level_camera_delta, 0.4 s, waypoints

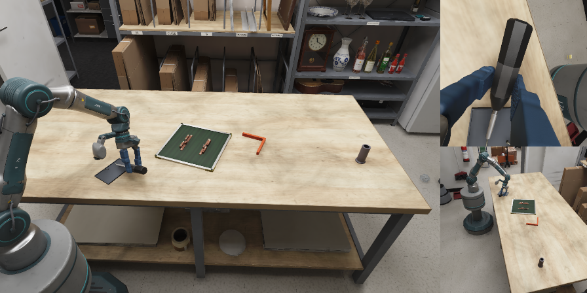R -395 869 890, 15 89 -43, -63 -25 -74, 32. Base. Camera 926, 1 63 77, 100 -1 0

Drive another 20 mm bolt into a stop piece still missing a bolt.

R493500511499496498468 B500501500
